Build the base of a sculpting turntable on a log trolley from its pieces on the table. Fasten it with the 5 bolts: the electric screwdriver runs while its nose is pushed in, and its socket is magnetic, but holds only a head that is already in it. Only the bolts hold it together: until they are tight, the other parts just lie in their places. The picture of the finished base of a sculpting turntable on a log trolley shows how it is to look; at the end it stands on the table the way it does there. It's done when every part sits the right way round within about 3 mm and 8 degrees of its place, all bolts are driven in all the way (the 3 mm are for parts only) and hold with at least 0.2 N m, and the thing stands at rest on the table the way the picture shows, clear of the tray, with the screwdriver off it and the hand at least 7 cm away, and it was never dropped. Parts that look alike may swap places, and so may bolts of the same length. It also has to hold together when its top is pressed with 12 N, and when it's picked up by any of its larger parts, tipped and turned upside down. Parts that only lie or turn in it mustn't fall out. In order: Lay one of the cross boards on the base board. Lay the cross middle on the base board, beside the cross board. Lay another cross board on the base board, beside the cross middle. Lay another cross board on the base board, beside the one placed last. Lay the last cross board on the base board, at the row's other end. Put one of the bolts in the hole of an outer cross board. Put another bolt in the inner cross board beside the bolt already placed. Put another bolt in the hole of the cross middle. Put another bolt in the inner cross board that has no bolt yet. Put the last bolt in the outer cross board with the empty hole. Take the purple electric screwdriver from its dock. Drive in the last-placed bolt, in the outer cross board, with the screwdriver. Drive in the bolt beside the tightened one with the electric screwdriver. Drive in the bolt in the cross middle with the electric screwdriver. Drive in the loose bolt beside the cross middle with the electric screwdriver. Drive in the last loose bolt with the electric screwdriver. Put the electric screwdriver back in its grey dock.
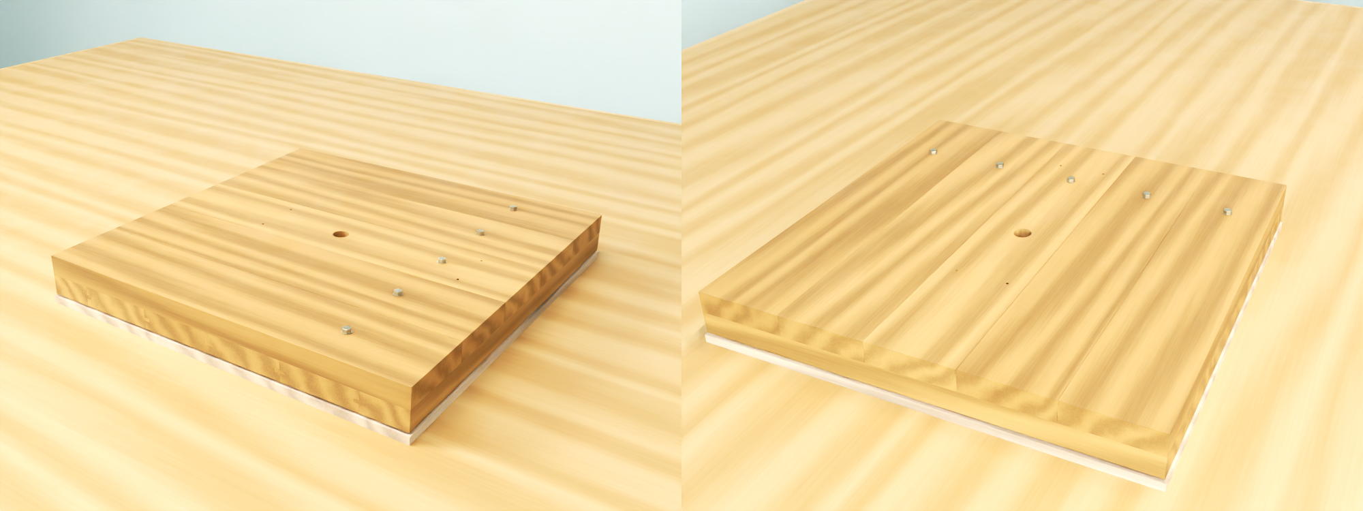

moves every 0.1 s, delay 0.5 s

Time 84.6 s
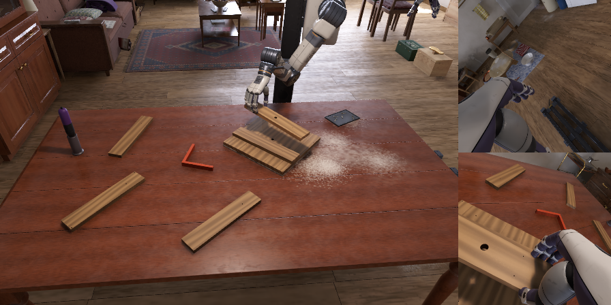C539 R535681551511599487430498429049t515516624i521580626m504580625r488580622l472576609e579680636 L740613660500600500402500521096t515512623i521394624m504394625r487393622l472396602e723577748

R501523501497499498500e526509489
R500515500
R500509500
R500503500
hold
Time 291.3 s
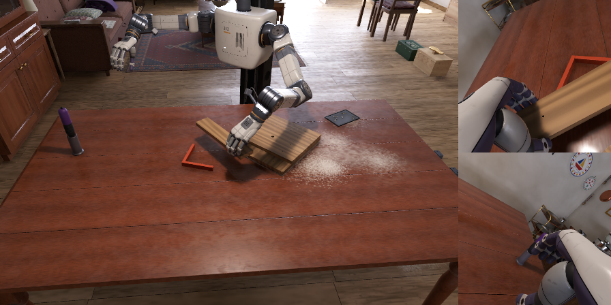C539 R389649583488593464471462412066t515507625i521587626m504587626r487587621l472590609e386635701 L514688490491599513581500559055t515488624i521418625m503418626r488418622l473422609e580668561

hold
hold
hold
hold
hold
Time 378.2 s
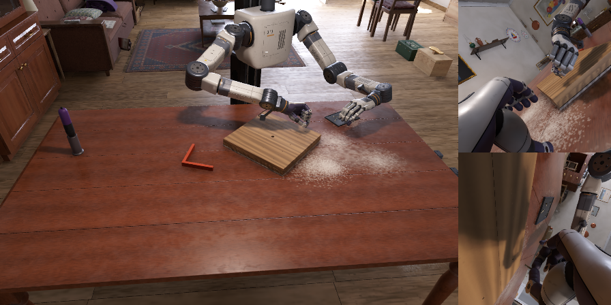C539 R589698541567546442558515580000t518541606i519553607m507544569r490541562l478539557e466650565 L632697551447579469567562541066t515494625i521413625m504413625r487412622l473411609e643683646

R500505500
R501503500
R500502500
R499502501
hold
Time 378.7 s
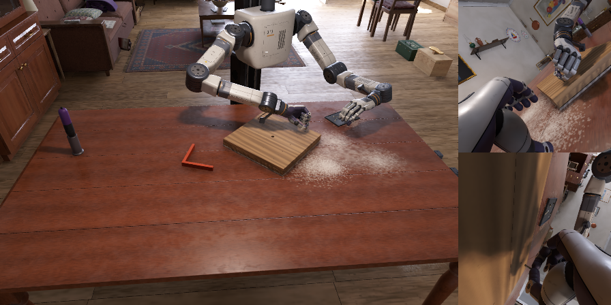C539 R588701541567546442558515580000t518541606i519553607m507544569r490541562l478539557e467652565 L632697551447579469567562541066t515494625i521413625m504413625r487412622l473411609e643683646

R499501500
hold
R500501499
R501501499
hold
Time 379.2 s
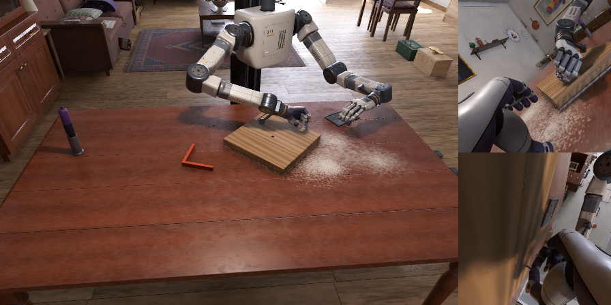C539 R588703541567546442558515580000t518541606i519553607m507544569r490541562l478539557e467653565 L632697551447579469567562541066t515494625i521413625m504413625r487412622l473411609e643683646

R501501500
R500501501
hold
R499501501
hold
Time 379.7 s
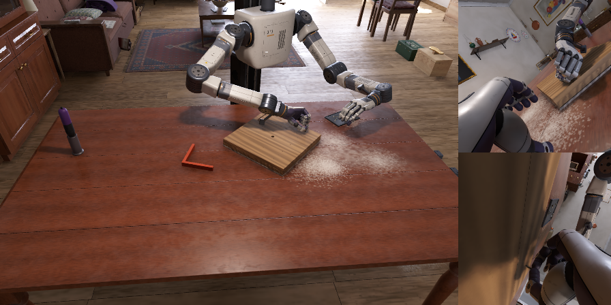C539 R588704541567546442558515580000t518541606i519553607m507544569r490541562l478539557e467653566 L632697551447579469567562541066t515494625i521413625m504413625r487412622l473411609e643683646

hold
R500500501
R501500502
hold
hold
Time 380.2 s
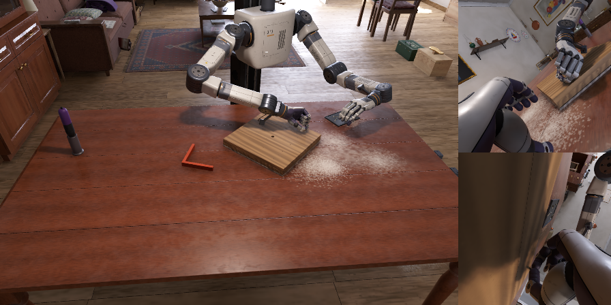C539 R588704541567546442558515580000t518541606i519553607m507544569r490541562l478539557e467653565 L632697551447579469567562541066t515494625i521413625m504413625r487412622l473411609e643683646

R500500500t500501499
Ri500499500
hold
hold
hold
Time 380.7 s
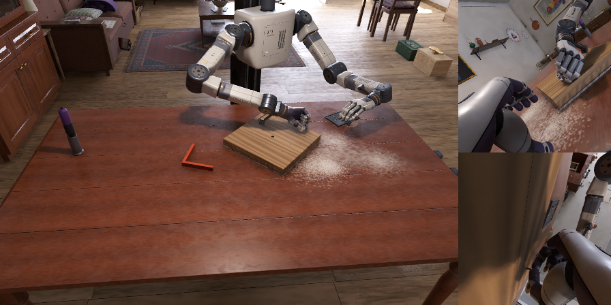C539 R589704542567546442558515580000t518540607i519553607m507544569r490541562l478539557e467653565 L632697551447579469567562541066t515494625i521413625m504413625r487412622l473411609e643683646

hold
hold
hold
hold
hold
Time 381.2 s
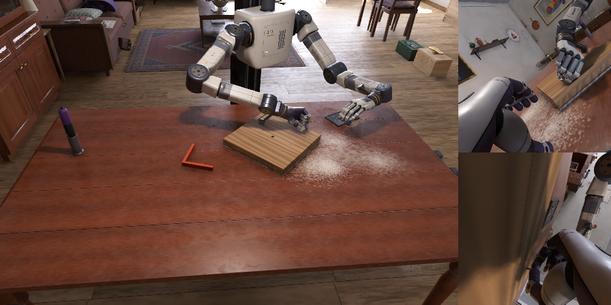C539 R589704542567546442558515580000t518540606i519553608m507544569r490541562l478539557e467653565 L632697551447579469567562541066t515494625i521413625m504413625r487412622l473411609e643683646

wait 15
R499500500
R498500500
R497501500
R497501500
R497500500
R498500500
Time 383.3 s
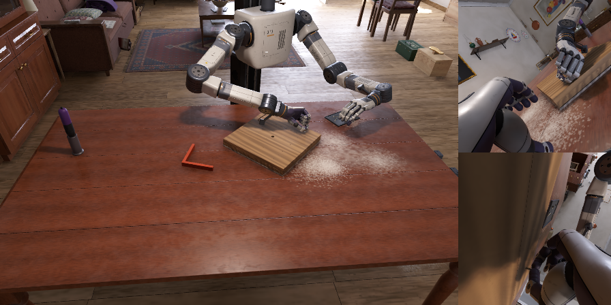C539 R589704542567546442558515580000t518540606i519553608m507544569r490541562l478539557e467653565 L632697551447579469567562541066t515494625i521413625m504413625r487412622l473411609e643683646

R499501500
hold
Rt500501500
Rt500498500i500502500
Rt500496500i500504500
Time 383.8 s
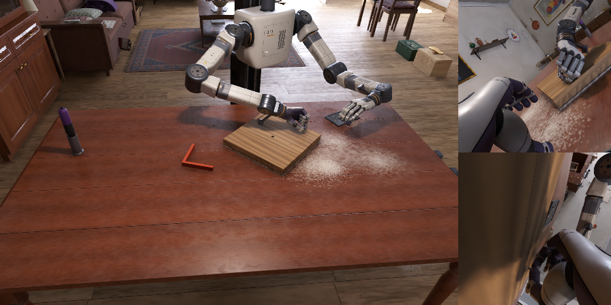C539 R587704541567546442558515580000t518540606i519553608m507544569r490541562l478539557e466653566 L632697551447579469567562541066t515494625i521413625m504413625r487412622l473411609e643683646

Rt500494500i499507500m500500501
Rt500495500m500500502r500500502l500500502
Rm500499503
Rm499500502r500500502
Rt500499500m499500502l501500501
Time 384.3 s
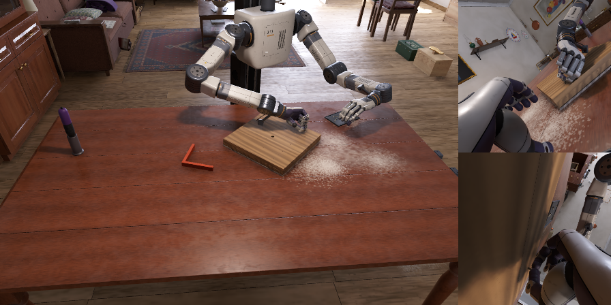C539 R587705541567546442558515580000t518539606i519554608m507544569r490541562l478539557e466653566 L632697551447579469567562541066t515494625i521413625m504413625r487412622l473411609e643683646

Rm500500502r500499501
Rr500499501
Rl500500501
hold
hold
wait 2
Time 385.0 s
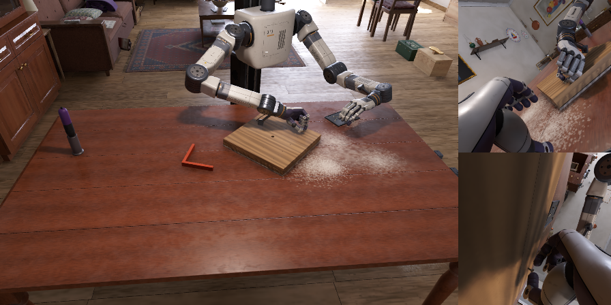C539 R587705541567546442558515580004t518533606i518561608m506543574r490540566l479539559e466653566 L632697551447579469567562541066t515494625i521413625m504413625r487412622l473411609e643683646

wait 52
Li499499500
Lt500504500i498495500m500511497r500506499l500499500
Lt500510500i496488500m501529484r500524491l502515501
Lt500515499i495488500m502537466r502543470l505540490
Lt500514498i496488498m502528456r502538453l506547466
Lr502519458l503528454
Lr501504477l501508467
Lm500501496l500499485
Ll500500495
Lr500500499l500499497
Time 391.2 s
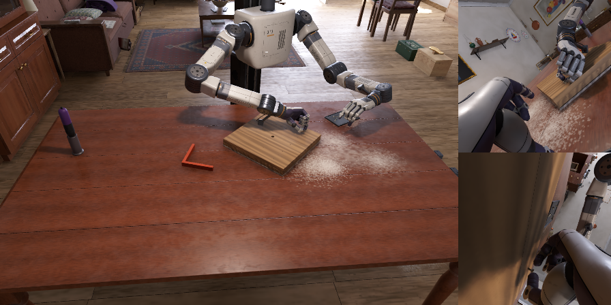C539 R587705541567546442558515580004t518533606i518561608m507543574r490540566l479539560e466653566 L632697551447579469567562541068t515507624i516399625m505449597r488450600l476444605e643683646

Ll501500498
Ll501500499
hold
hold
hold
hold
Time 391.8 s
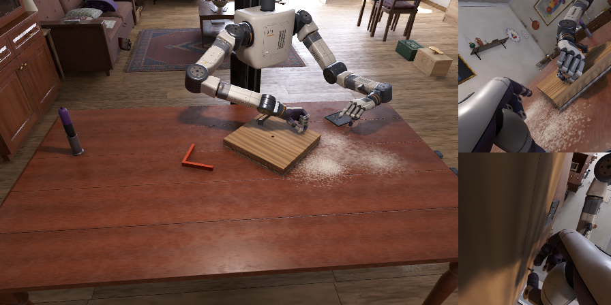C539 R587705541567546442558515580004t518533606i518561608m507543574r490540566l479539560e466653566 L632697551447579469567562541072t515512623i515395624m506457574r490460566l479461560e643683646

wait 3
R499497501 L500500501501497500500
R497492502 L500501503502494500500
R494485504501501500500 L501502507504490500500
R493480505502502499500e491485501 L501501510506486499500t501487502i500506502e505521528
R494478504505505498500 L500502512507483499500t501483500i500512501e509521535
R496478502508509497500 L499502513508482500500t500485497i500512501
R496479499511512497500 L499502513508482500500t500489491i500510496
R497479496513513496500 L499501512507482500500t501488484i500511487
R497480495513514496500 L499501512507482499500t501490487i501512483
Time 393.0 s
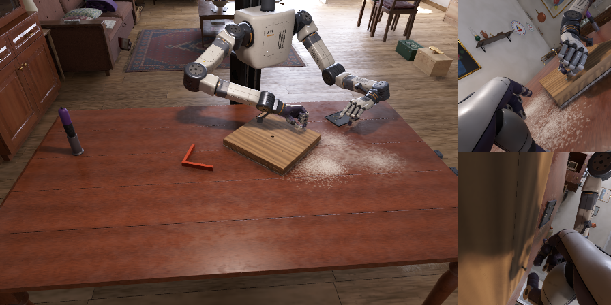C539 R586701542567546442559514580004t518533606i518561608m507543574r490540566l479539560e464652567 L633698553450580467563560550071t515512623i515395624m506457574r490460566l479461560e643687650

R499480495513514496500 L500502512508481500500t500489491i501510487e506508527
R499480494513514496500 L500501512508482500500t500490497i501510495
R499481492514514496500 L500502511507482500500t501488499i501510499
R498482490514514496500 L500501511507482499500i501512500
R499481489513514496500 L499502511508482499500i501511500
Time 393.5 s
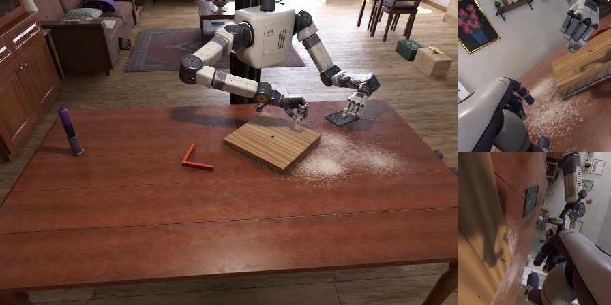C539 R583690542560552439572499570004t518533606i518561608m507543574r490540566l479539560e460644567 L633699559462585464544551574034t517486612i515418617m506457574r490460566l479461560e646696665

R499481489513514496500 L500501512508482500500i501505500
R500482490513514496500 L500501511508482500500t500496500i500503500
R500482490513514496500 L500501511508482499500t500501499i501506498m500500499r500499499l500500499
R500483489512514496500 L499501511508482499500t501494496i502512494m500500497r500500497l500500497
R499483488512514496500 L500501511508482499500t501489494i503514492m500500497r500500497l501500497
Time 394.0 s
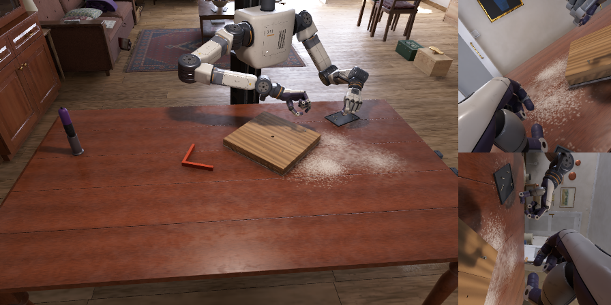C539 R582681539550562439585480549004t518533606i518561608m507543574r490540566l479539560e459643568 L633700564474590465519540589010t517471606i517435608m506457574r490460566l479461560e647700676

R500484488513514496500 L500502511508481500500t501491496i501507496m500500497r500500497
R500484488513514496500 L500502511508481499500t500503503i498490505m500500502r500500502l500500502
R501483487513514496500 L500503511508482499500t499505504r500500502l500500502
R500483487512514496500 L500502511508482499500r500500502
R501483487512514496500 L500503511508481500500m500500502r500500501l500500501
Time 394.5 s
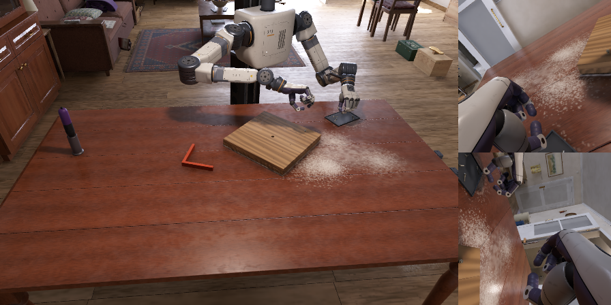C539 R582673534540572443591466522004t518533606i518561608m507543574r490540566l479539560e459645568 L634700570484594471491528595000t518466604i519447604m506457572r490460564l479461558e643703678

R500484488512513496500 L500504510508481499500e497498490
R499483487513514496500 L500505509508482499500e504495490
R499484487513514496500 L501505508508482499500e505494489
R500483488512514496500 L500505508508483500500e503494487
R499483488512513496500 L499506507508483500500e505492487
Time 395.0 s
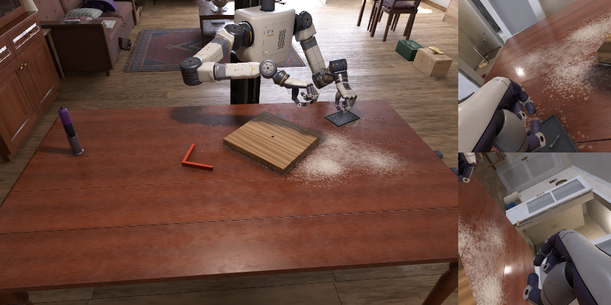C539 R581665528533581451591458492004t518533606i518561608m507543574r490540566l479539560e462645566 L634701576493598479461517591003t517466606i518440608m506457573r490460565l479461559e638706676

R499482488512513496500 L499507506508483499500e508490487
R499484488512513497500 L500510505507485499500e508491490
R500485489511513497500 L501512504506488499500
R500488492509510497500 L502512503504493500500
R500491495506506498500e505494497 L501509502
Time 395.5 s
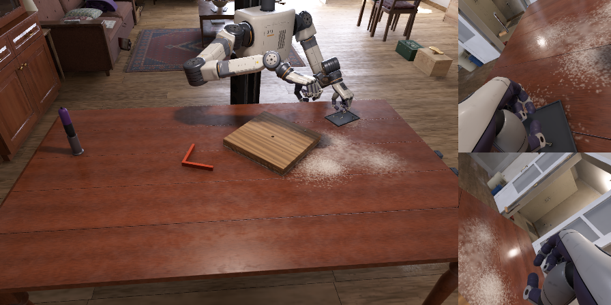C539 R581658523530587462583457465004t518533606i518561608m507543574r490540566l479539560e467644564 L635704581498599490437507577003t517466606i518439608m506457575r490460566l479461560e637704671

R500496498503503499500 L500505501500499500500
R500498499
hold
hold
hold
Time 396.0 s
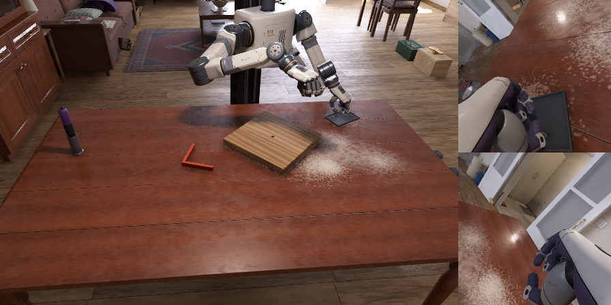C539 R580651517529592474570461440004t518533606i518561608m507543574r490540566l479539560e472642561 L635709583501600500421501561003t517466606i518439608m506457575r490460566l479461560e639702667

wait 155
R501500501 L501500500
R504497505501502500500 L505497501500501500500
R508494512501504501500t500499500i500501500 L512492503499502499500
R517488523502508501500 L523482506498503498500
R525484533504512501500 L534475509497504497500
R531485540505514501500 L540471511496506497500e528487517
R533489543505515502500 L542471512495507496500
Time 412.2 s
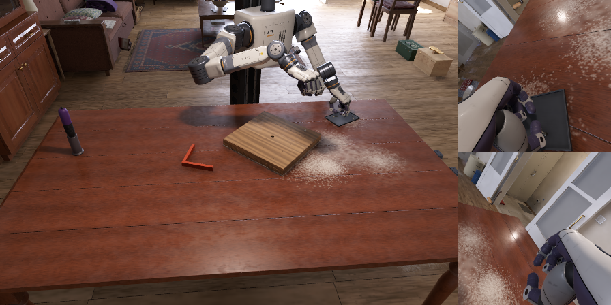C539 R580650517529592475569462438004t518533606i518561608m507543574r490540566l479539560e473641561 L635710583501600500421501561003t517466606i518439608m506457575r490460566l479461560e639702668

R533496546505515502500 L542469514495507496500
R532501547505516502500e561488495 L543469515495506496500
R532508547506516502500 L544468514496506496500e526484522
R532512547506515502500e563491503 L543468513496506496500
R531521544506515502500e557487507 L542469513495507496500
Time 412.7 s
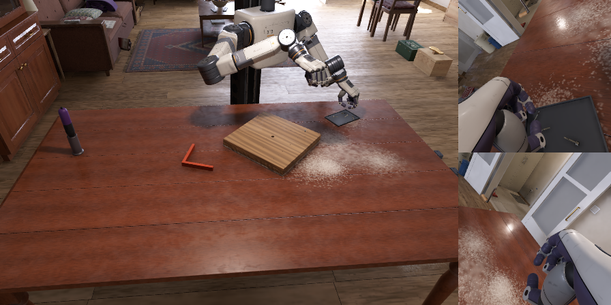C539 R589644529524594476559466427005t518532606i518562608m507543574r490540566l479539560e485639556 L647701586504600496425506565003t517466606i518439608m506457575r490460566l479461560e647699672

R529522540505515502500e551474510 L543466513495507496500
R526530538505515502500e547474513 L542467514495506496500e518482520
R523534537505515502500e544476516 L541469514495506496500
R522540533506516502500e543481518 L542470513495506496500
R522542531506516502500e543483521 L544467513495507496500
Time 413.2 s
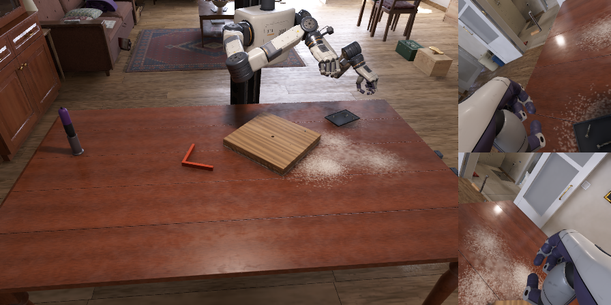C539 R605647552516597480539475411005t518532606i518562608m507543574r490540566l479539560e515635554 L668686593510599488433515573003t517466606i518439608m506457575r490460566l479461560e660691682

R520547530506516501500e542487523 L544467515496506496500
R517549529505515501500e540492525 L543469516496506496500
R515548524505515501500e537499523 L542468514495506496500
R513550519506515502500e532522519 L540471513495506497500
R513552516506516501500e527545516 L532476510496505497500
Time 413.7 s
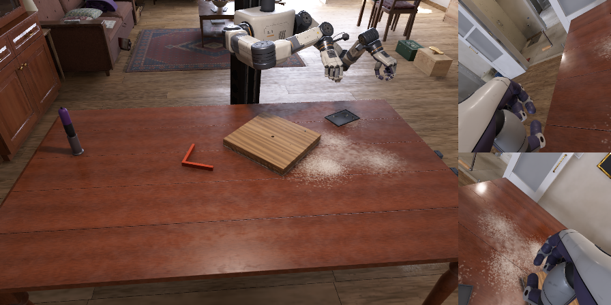C539 R617661570508599485515484402005t518532606i518562608m507543574r490540566l479539560e538624560 L689670598514597479443526578003t517466606i518439608m506457575r490460566l479461560e669683691

R513555514506515501500e521561516 L522485507498503498500
R511551511505513501500 L512492502e502495500
R507546509504511501500
R503535506502507501500
R502520502e502519506
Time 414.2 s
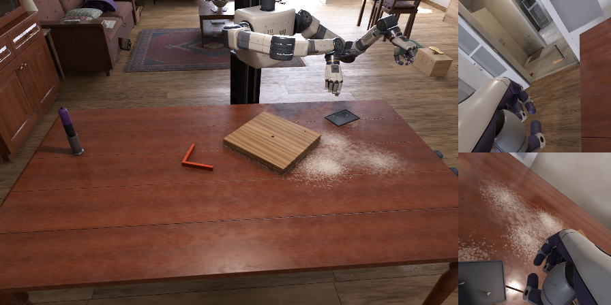C539 R626685583503600493489493401005t518532606i518562608m507543574r490540566l479539560e557623571 L710654605517594470453535581003t517466606i518439608m506457575r490460566l479461560e675673697

R501509500500501500500
hold
hold
hold
L500500500
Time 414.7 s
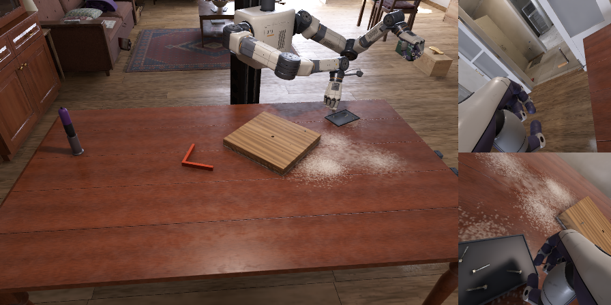C539 R630708588500600500469500405005t518532606i518562608m507543574r490540566l479539560e565645578 L716650606518593468456537582003t517466606i518439608m506457575r490460566l479461560e676671697

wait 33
R500501500500498500500
R501502499500494500500t500501500i500499500
R502504498500489500500m500500499r500500499l500500499
R504506498500484499500m500500498r500500498l500500498e491507493
R504507498500481499500t500501500i500499500m500500497l500500498e488513492
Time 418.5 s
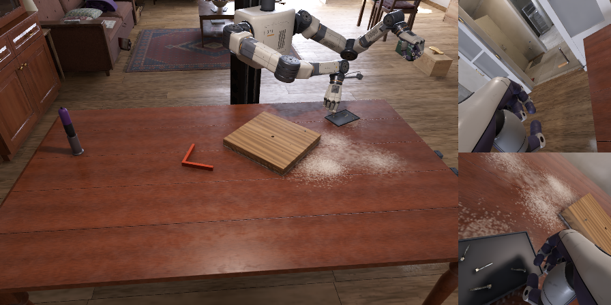C539 R630710588500600500468500405005t518532606i518562608m507543574r490540566l479539560e565648579 L716650606518593468456537582003t517466606i518439608m506457575r490460566l479461560e676671697

R504507498500481500500r500501498l500500498e487516492
R504507498500483500500e488513494
R503508498500486500500m500500502r500500502l500500502
R502509499500491500500r500500502l500500502e492511498
R500509499m500500502r500500502
